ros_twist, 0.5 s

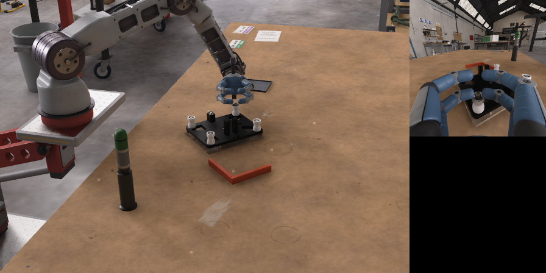R 761 268 90, 32 -95 0, -95 -32 0, 13, tips 19 -14 130, 18 14 131, -18 14 130, -18 -14 130. Base. Camera 1272 -1524 928, -29 84 -46, 95 31 -4

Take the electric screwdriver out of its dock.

twist: {linear: {x: 0.003, y: 0.000, z: 0.005}, angular: {x: 0.00, y: 0.00, z: 0.00}}
gripper: {position: 0.016}
thumb: {thumb_x: 0.000, thumb_y: -0.004, thumb_z: 0.000}
index: {index_x: 0.000, index_y: 0.002, index_z: 0.000}
middle: {middle_x: 0.000, middle_y: 0.003, middle_z: 0.000}
ring: {ring_x: 0.000, ring_y: -0.003, ring_z: 0.000}
cmd_vel: {linear: {x: 0.000, y: 0.000}, angular: {z: 0.000}}
